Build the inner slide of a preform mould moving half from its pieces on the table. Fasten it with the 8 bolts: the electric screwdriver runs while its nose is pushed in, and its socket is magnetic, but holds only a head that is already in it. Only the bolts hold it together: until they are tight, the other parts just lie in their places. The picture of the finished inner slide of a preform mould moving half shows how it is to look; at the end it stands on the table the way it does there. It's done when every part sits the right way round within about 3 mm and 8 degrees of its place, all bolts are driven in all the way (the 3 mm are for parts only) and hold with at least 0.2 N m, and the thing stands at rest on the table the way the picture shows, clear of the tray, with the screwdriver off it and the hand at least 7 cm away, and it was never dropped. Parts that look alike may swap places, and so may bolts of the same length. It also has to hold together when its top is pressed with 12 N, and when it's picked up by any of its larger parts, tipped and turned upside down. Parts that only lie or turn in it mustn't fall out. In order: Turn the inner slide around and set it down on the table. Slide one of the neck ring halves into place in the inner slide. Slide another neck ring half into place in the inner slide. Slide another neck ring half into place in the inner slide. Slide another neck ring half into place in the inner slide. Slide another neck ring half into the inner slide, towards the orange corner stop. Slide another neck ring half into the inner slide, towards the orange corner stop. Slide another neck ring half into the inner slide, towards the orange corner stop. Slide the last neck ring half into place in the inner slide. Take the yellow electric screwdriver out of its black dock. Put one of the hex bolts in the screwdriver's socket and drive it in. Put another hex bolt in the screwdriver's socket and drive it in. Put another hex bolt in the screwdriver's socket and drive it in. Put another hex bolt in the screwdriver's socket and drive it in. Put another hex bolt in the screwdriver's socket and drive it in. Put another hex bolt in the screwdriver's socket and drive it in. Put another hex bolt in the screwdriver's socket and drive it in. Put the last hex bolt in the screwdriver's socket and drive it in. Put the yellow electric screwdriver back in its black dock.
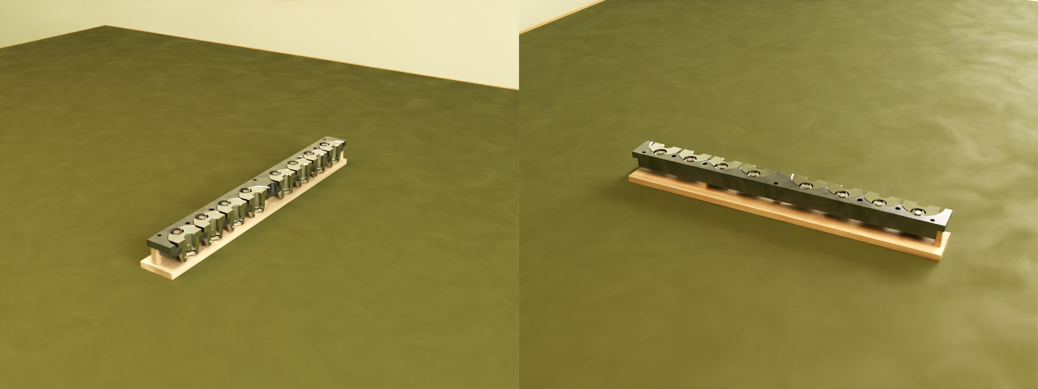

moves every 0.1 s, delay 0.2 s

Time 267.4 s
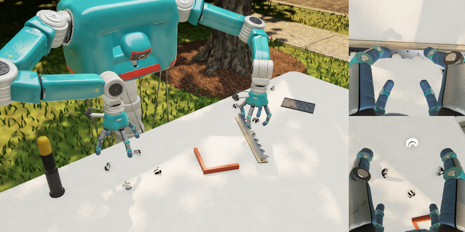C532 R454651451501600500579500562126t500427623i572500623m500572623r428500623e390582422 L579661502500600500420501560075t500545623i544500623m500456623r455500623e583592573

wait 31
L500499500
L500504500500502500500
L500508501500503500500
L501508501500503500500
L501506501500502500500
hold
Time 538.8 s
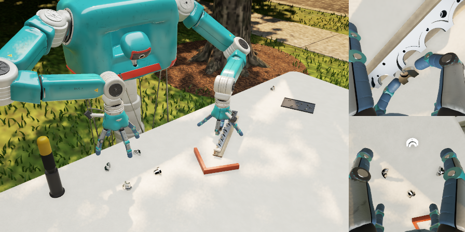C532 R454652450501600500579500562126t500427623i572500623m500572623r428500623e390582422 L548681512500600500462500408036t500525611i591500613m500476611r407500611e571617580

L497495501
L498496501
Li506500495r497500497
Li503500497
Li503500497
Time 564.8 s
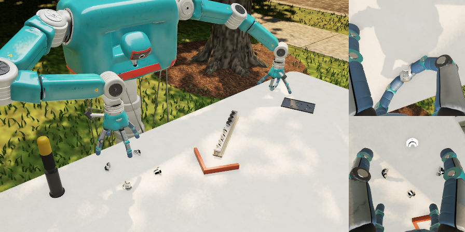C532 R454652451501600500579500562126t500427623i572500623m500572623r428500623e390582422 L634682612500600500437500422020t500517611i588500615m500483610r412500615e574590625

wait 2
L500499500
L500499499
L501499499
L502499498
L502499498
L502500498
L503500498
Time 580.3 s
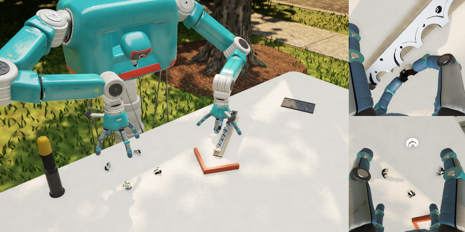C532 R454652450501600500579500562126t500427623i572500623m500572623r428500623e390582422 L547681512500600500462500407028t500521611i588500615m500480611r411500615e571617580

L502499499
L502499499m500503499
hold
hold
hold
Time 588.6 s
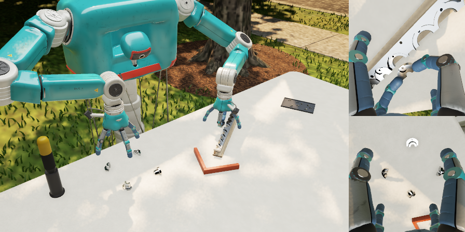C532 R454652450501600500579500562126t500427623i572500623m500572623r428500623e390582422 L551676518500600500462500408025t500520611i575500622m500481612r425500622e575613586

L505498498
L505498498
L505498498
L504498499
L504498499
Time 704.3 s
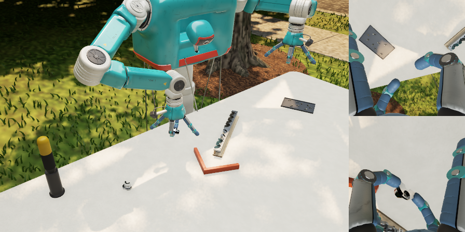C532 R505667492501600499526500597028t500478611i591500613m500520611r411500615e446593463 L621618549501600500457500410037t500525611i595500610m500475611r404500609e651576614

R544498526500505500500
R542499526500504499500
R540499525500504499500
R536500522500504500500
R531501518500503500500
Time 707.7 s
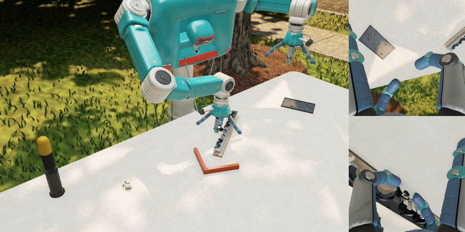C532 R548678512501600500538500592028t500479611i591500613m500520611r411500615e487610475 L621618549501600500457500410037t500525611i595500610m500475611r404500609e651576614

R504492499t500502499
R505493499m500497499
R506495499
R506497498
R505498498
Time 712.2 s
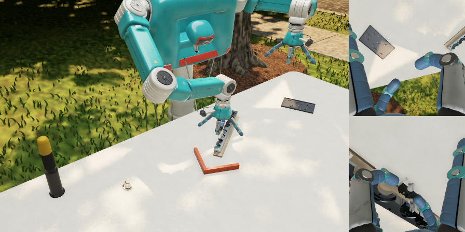C532 R549681512501600500538500592035t500475611i592500612m500524611r410500614e488611476 L621618549501600500457500410037t500525611i595500610m500475611r404500609e651576614

R497493501i503500498r496500497
R497494501i502500498
R498495501i503500497
hold
R500498500
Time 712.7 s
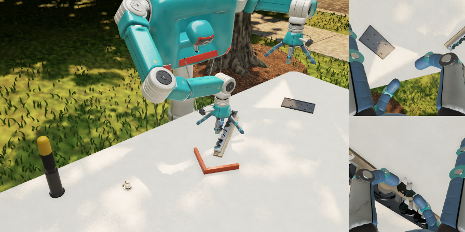C532 R548679512501600500538500592036t500475611i594500610m500525611r404500609e487610476 L621618549501600500457500410037t500525611i595500610m500475611r404500609e651576614

hold
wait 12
R500499501
R500500501500500501500
hold
hold
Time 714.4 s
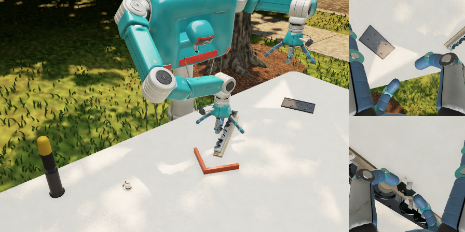C532 R548679512501600500538500592036t500475611i596500609m500525611r404500609e487610476 L621618549501600500457500410037t500525611i595500610m500475611r404500609e651576614

Rt500502500m500498500
Rt500505500m500495500
hold
Rt500504500m500495500
Rt500498500m500495500
Rt500500499m500498498
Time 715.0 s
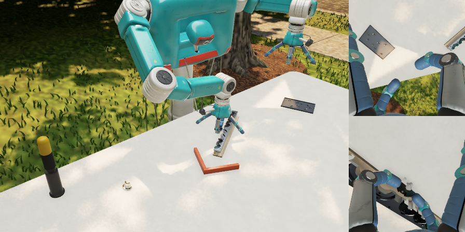C532 R548679512500600500538500592028t500479611i596500609m500521612r404500609e488610476 L621618549501600500457500410037t500525611i595500610m500475611r404500609e651576614

Rt500502498i497500503m500496497r503500502
Ri495500504r505500504
Rt500503499i495500504r505500504
Ri495500504r505500504
Ri495500504r505500504
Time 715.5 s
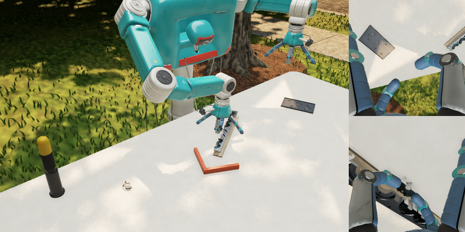C532 R548679512500600500538500592026t500479610i592500612m500519610r408500612e488610476 L621618549501600500457500410037t500525611i595500610m500475611r404500609e651576614

Ri495500504r505500504
Ri495500504r505500504
R500496500t500504498m500494497
R500491500t500505498i497500502m500492497
R498489497i499500500r501500500
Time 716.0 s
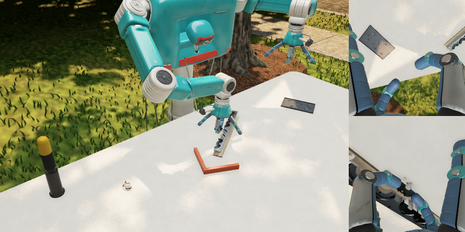C532 R548679512500600500538500592026t500480610i586500616m500519610r414500617e488610476 L621618549501600500457500410037t500525611i595500610m500475611r404500609e651576614

R496492493t500506497m500492496
R493494487i498500501m500491496
R490496480i495500503m500491495r504500502
R490497478i494500503r506500503
R491498480
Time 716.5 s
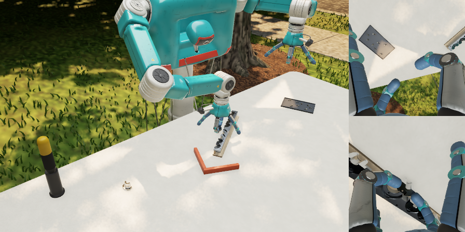C532 R545676506500600500538500592025t500480611i583500618m500519612r416500617e483607472 L621618549500600500457500410037t500525611i595500610m500475611r404500609e651576614

R493498485500501500500i497500502r506500503
R495498490i496500502r505500502
R498498494
R499498497i499500500
Ri499500500
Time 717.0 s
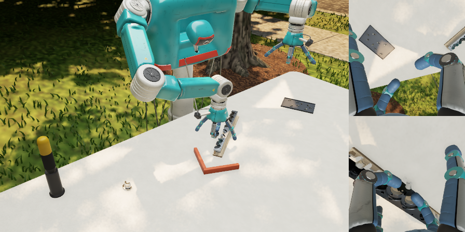C532 R542676498500600500539500592025t500480611i577500622m500519611r424500621e478605470 L621618549501600500457500410037t500525611i595500610m500475611r404500609e651576614

hold
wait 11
R501498500
R504497499
R505497498
R505497498
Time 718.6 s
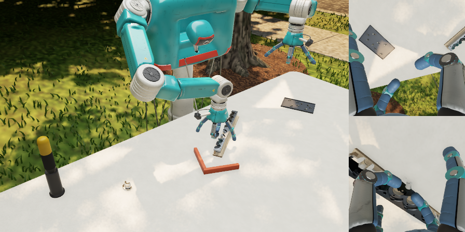C532 R543676498500600500539500592025t500480611i575500622m500519611r425500622e479605470 L621618549501600500457500410037t500525611i595500610m500475611r404500609e651576614

R505497499
R505497499
R504498498
R504498498
R504499499
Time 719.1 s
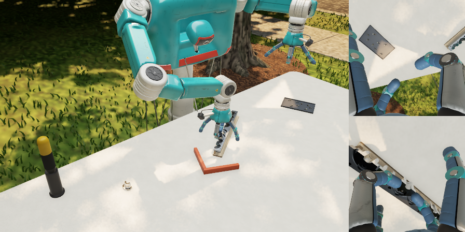C532 R546675497500600500539500592025t500480611i575500622m500519611r425500622e481605470 L621618549501600500457500410037t500525611i595500610m500475611r404500609e651576614

R503499500
R502499500m500490494
R501500500
hold
R500500500
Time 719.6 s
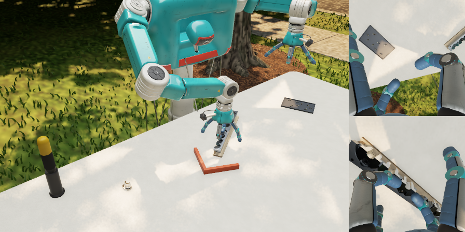C532 R548676496500600500539500592025t500480611i575500622m500519611r425500622e482605471 L621618549501600500457500410037t500525611i595500610m500475611r404500609e651576614

R500500500
R500500501
R500500501
R499500500t500506497
R499500500m500491495
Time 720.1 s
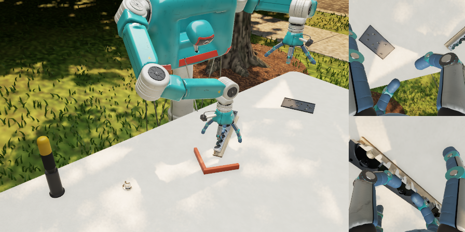C532 R548677496500600500539500592025t500480611i575500622m500519611r425500622e483605471 L621618549501600500457500410037t500525611i595500610m500475611r404500609e651576614

R500499500
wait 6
R499498500t500510494i502500499m500486491r497500499
Rt500515490m500480485
R499498499t500516489i501500500m500478483r498500500
Rr501500500
R500498500i499500501m500477483r502500501
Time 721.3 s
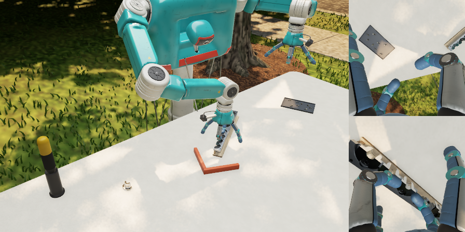C532 R548676496500600500539500592025t500480611i577500621m500519611r423500621e482605471 L621618549501600500457500410037t500525611i595500610m500475611r404500609e651576614

hold
Rt500509494i499500500m500486491
Rt500501499i501500500m500498499r499500500
Rt500498500m500501500
Rt500497500m500503500
Rt500495500m500504500
Rm500505500
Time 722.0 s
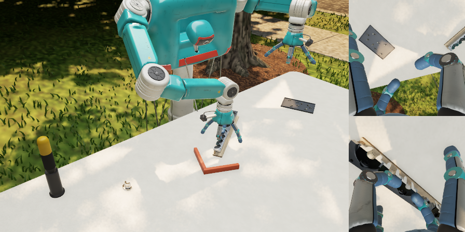C532 R548676496500600500539500592026t500480611i578500621m500519611r423500622e482605471 L621618549501600500457500410037t500525611i595500610m500475611r404500609e651576614

hold
Ri500500499m500503500
Ri506500496r491500495
Ri509500495r489500493
R500496501i511500493r489500493
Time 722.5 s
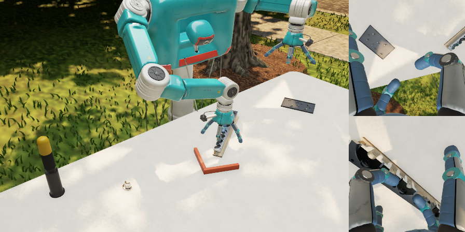C532 R548676495500600500539500592036t500475611i577500622m500524611r423500622e482605471 L621618549501600500457500410037t500525611i595500610m500475611r404500609e651576614

R500492501i511500492r490500493
R500487500m500501500r491500493
R500486500i506500495r492500494
R500487501
R500489501
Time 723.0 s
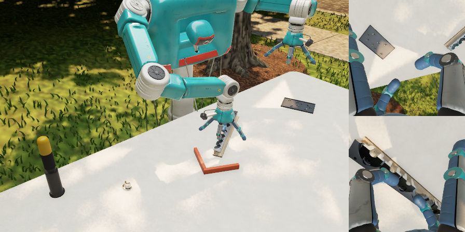C532 R548673496500600500539500592037t500475611i588500615m500525611r408500612e482603470 L621618549501600500457500410037t500525611i595500610m500475611r404500609e651576614

R500492500
Ri504500497
hold
Ri504500497
Ri503500497
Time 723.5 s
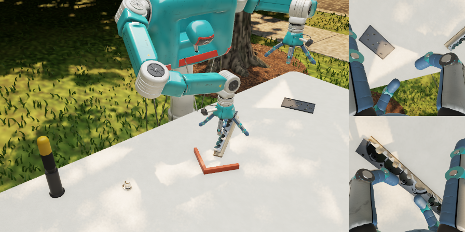C532 R548670495500600500539500592037t500475611i590500614m500526611r404500609e482602469 L621618549501600500457500410037t500525611i595500610m500475611r404500609e651576614

Ri503500497
Ri503500497
Ri502500498
Ri502500498
R499498501
Ri502500498
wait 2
Ri504500497
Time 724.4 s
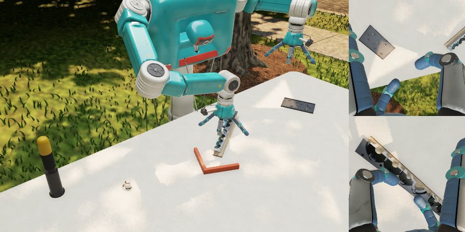C532 R548670496500600500539500592037t500475611i590500614m500526611r404500609e482602469 L621618549501600500457500410037t500525611i595500610m500475611r404500609e651576614

hold
hold
Ri503500497
Ri503500497
Ri503500497
Ri502500498
hold
hold
Ri502500498
Ri504500496
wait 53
R499495500
R497491499500501500500
R493490496500503500500
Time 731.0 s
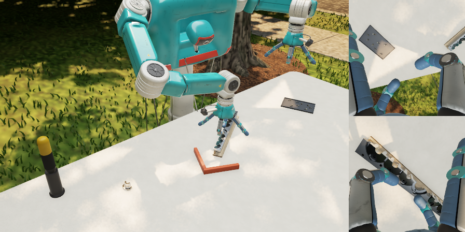C532 R548670496500600500539500592037t500475611i592500612m500526611r404500609e482602469 L621618549501600500457500410037t500525611i595500610m500475611r404500609e651576614

R489491493500506500500
R486494491500507500500
R486496491500507500500
R482498488500510500500
R476499482500513500500
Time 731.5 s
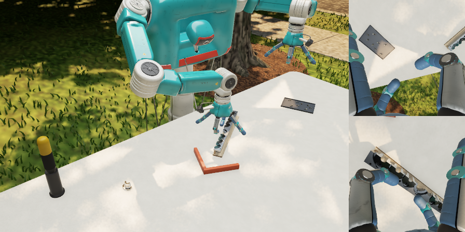C532 R543666492500600500547500588037t500475611i592500612m500526611r404500609e476600466 L621618549501600500457500410037t500525611i595500610m500475611r404500609e651576614

R468499477500517500500
R462499473500521500500
R458499470499522500500
R457499469499523500500
R458498470500523500500
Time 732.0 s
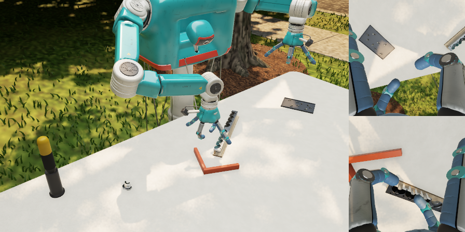C532 R527667480500600500572500570037t500475611i592500612m500526611r404500609e456598464 L621618549500600500457500410037t500525611i595500610m500475611r404500609e651576614

R459497471500523500500
R458497472500523500500
R458498472500522500500
R458499472500522500500
R458500472500523500500
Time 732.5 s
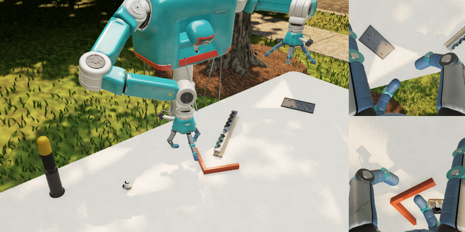C532 R504666464500600499594500533037t500475611i592500612m500526611r404500609e433591466 L621618549500600500457500410037t500525611i595500610m500475611r404500609e651576614

R458499471500523500500
R459498469500523500500e477482508
R459499470500522500500
R460499471499522500500
R462498474499520500500
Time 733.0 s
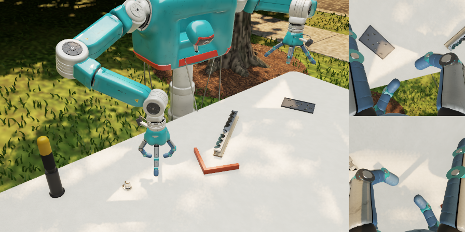C532 R482667448500600499600500491037t500475611i592500612m500526611r404500609e419583471 L621618549500600500457500410037t500525611i595500610m500475611r404500609e651576614

R466498476500518500500
R473502481500514500500
R481507485500510500500
R487512491500507500500
R494515497
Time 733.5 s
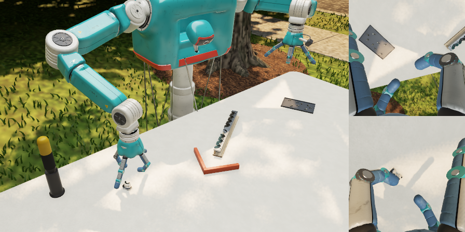C532 R464668435500600499591500459037t500475611i592500612m500526611r404500609e414580474 L621618549501600500457500410037t500525611i595500610m500475611r404500609e651576614

R497514500
R499510501
R500504501
R500500501
hold
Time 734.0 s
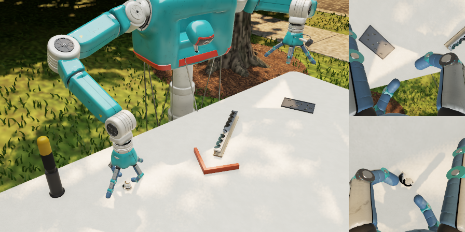C532 R462675433500600499589500455037t500475611i592500612m500526611r404500609e415584474 L621618549501600500457500410037t500525611i595500610m500475611r404500609e651576614

hold
R500498500500501500500
hold
hold
hold
hold
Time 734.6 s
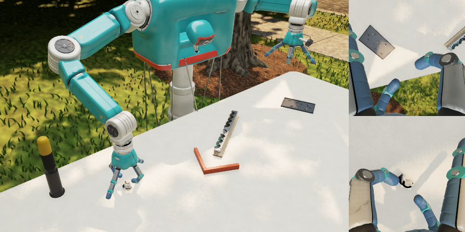C532 R462675433500600499589500455037t500475611i592500612m500526611r404500609e415584474 L621618549501600500457500410037t500525611i595500610m500475611r404500609e651576614

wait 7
R499501501m500499500
R500505500500499500500
R500509500t500501499m500498499
R499510499t500502499i503500498m500497499r502500501
R499509500i501500499r503500502
R500507500m500498499r503500503
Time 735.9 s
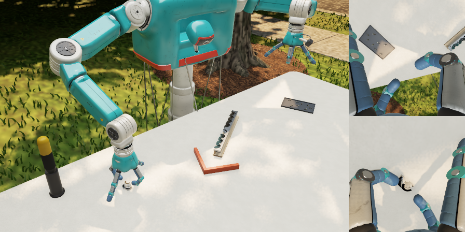C532 R462680433500600500590500455034t500476611i593500612m500524611r405500610e416587474 L621618549501600500457500410037t500525611i595500610m500475611r404500609e651576614

R500505500t500501500i499500501m500498499r504500503
Rt500501500i497500502r504500503
Rt500501500r504500503
Rt500501500i498500501m500499500r503500502
R500498501t500501500i498500501
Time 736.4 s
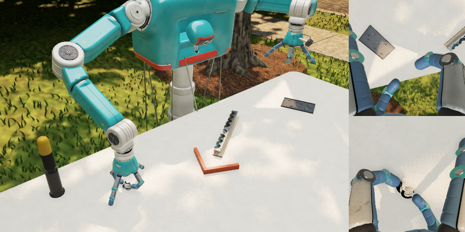C532 R462682433500600499590500455030t500478610i590500614m500521610r411500614e417589474 L621618549501600500457500410037t500525611i595500610m500475611r404500609e651576614

Rt500501500m500499500
Rt500501500m500499500
Rt500501500i499500501
Rt500501500m500499500
Rt500501500m500499500
Rt500501500
Rt500501500m500499500
Rm500499500
Rm500499500
Rt500501499m500499500
Rm500499500
Rt500501500
Rt500501500
hold
Rt500501500m500499500
hold
hold
Rt500501500m500499500
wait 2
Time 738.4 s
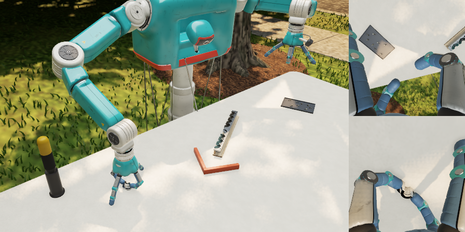C532 R462682433500600499590500455021t500482610i588500615m500517610r412500615e417589474 L621618549501600500457500410037t500525611i595500610m500475611r404500609e651576614

Rm500499500
Rt500501500
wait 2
Rm500499500
hold
R500499501
R500499502t500501500
R501498503
R501498503
R501499503m500498500
R502499504
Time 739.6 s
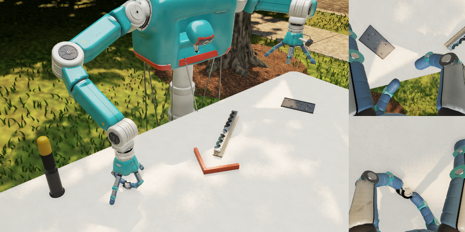C532 R462682434500600499590500455021t500483611i588500615m500517610r412500615e417589474 L621618549501600500457500410037t500525611i595500610m500475611r404500609e651576614

R502500504t500501499
R501500503t500502499m500498499
R501500503
R501501503
R501501503
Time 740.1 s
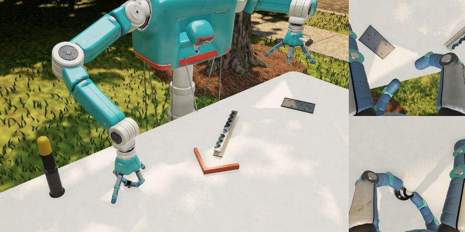C532 R463683435500600499589500455020t500483610i588500615m500516610r412500615e417589474 L621618549501600500457500410037t500525611i595500610m500475611r404500609e651576614

R500500502t500501500m500499500
Rt500499500m500501500
Rt500498500m500502500
Rt500496500m500503500
Rt500496500m500504500
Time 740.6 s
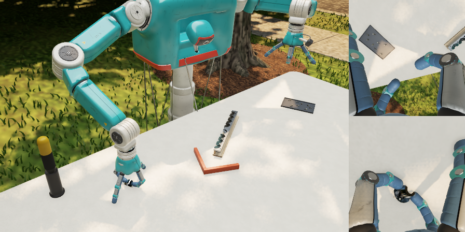C532 R464683436500600500590500455022t500482611i588500615m500517611r411500614e417589474 L621618549501600500457500410037t500525611i595500610m500475611r404500609e651576614

Rt500493500i503500498m500508500r498500498
Ri505500496r496500497
Ri507500495r495500496
R500499501i506500495r494500495
Ri505500496r496500497
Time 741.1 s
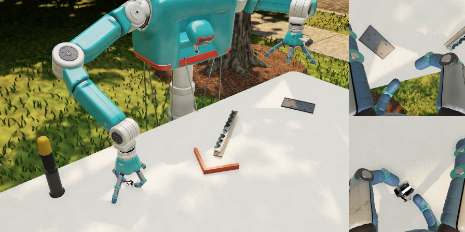C532 R463684436500600500590500455037t500474611i593500611m500525611r408500611e417590474 L621618549501600500457500410037t500525611i595500610m500475611r404500609e651576614

hold
hold
Ri501500499r499500500
hold
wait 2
Rr499500499
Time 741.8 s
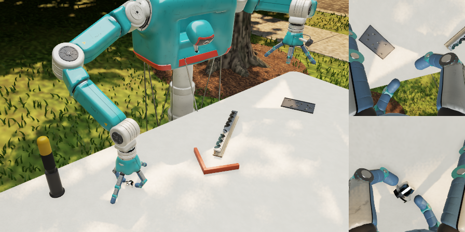C532 R464684436500600499590500455038t500474611i596500609m500526611r404500609e417590474 L621618549501600500457500410037t500525611i595500610m500475611r404500609e651576614

hold
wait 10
R499498499
R498498497500501500500
R497499495t500501500m500498500r499500499
R497499495500501500500t500502500i498500502r501500500
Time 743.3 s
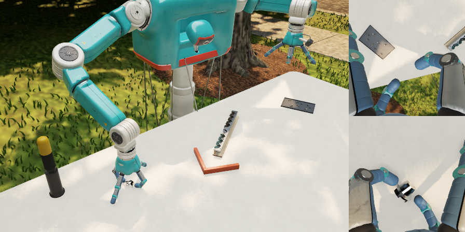C532 R463683436500600499589500455038t500474611i596500609m500526611r405500610e417590474 L621618549501600500457500410037t500525611i595500610m500475611r404500609e651576614

R498499496i497500503r502500501
Ri496500503m500498499
Rt500500501i501500499m500500501r497500497
Rt500502501m500497501r495500496
Rt500504501m500496501
Rt500505500m500495500
